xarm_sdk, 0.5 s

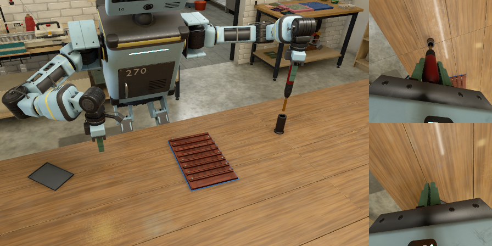R 420 -274 881, 0 -1 -100, 100 -7 0, 3. L 439 540 1049, 0 0 -100, 87 -50 0, 30. Base. Camera 1350 -306 1604, -76 30 -57, 36 93 1
right.set_servo_cartesian([420.5, -273.7, 881.3, 179.8, 0.4, 85.8])
right.set_gripper_position(25)
left.set_servo_cartesian([438.7, 540.2, 1049.2, -179.9, 0.2, 60.0])
left.set_gripper_position(235)
base.move(0.0, 0.0, 0.0)

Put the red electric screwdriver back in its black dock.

right.set_servo_cartesian([420.3, -273.8, 881.4, 179.8, 0.4, 85.8])
right.set_gripper_position(51)
left.set_servo_cartesian([439.0, 541.6, 983.6, -179.9, 0.3, 60.0])
left.set_gripper_position(2)
base.move(-0.1, 0.1, 0.0)
